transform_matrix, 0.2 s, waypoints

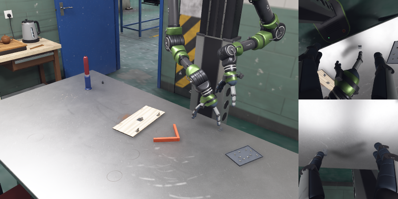R 271 198 48, 1 0 -100, 16 -99 1, 126, tips 0 -72 146, 12 71 147, -12 71 147. L 177 247 165, -2 -7 -100, 48 87 -7, 126, tips 0 76 146, 12 -74 147, -12 -74 146. Base. Camera 1453 824 836, -67 -59 -46, -67 75 2
right matrix: 0.987 0.159 0.008 0.271 0.159 -0.987 -0.005 0.198 0.007 0.006 -1.000 0.048; gripper: 0.126; thumb: 0.000 -0.072 0.146; index: 0.012 0.071 0.147; middle: -0.012 0.071 0.147
left matrix: -0.876 0.482 -0.021 0.177 0.483 0.873 -0.072 0.247 -0.017 -0.073 -0.997 0.165; gripper: 0.126; thumb: 0.000 0.076 0.146; index: 0.012 -0.074 0.147; middle: -0.012 -0.074 0.146
base: 0.000 0.000 0.000

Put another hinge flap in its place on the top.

right matrix: 0.986 0.168 0.003 0.267 0.168 -0.986 -0.001 0.202 0.003 0.001 -1.000 0.040; thumb: 0.000 -0.075 0.145; index: 0.012 0.074 0.146; middle: -0.012 0.074 0.146
left matrix: -0.876 0.482 -0.021 0.177 0.483 0.873 -0.072 0.246 -0.016 -0.073 -0.997 0.165; middle: -0.012 -0.073 0.147
